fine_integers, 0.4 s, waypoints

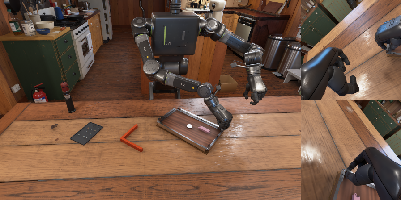R 533 195 47, 3 11 -99, 76 64 9, 0, tips 15 39 124, 16 54 126, 6 45 65, -10 42 57, -22 42 52. L 475 329 162, 0 0 -100, -100 1 0, 19, tips 17 -23 106, 17 -71 107, 6 -44 74, -10 -40 66, -21 -39 59. Base. Camera 1195 -221 658, -84 5 -54, 6 100 0
53330,19492,4676,-13094,-28343,-1739,0,1483,3924,12378,1617,5442,12582,635,4463,6486,-973,4219,5727,-2162,4158,5222,47547,32922,16192,22094,-22319,-7,1887,1709,-2334,10631,1679,-7089,10737,599,-4354,7431,-990,-4037,6568,-2134,-3920,5948,0,0,0

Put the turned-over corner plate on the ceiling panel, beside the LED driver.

53230,19428,4443,-13055,-28202,-1141,8,1615,4333,12225,1770,4605,12302,632,4465,6477,-977,4224,5719,-2130,4108,5266,47517,32935,16199,22099,-22324,-5,1886,1740,-2293,10576,1703,-7122,10742,600,-4356,7442,-993,-4052,6560,-2143,-3933,5950,-7,-10,-1
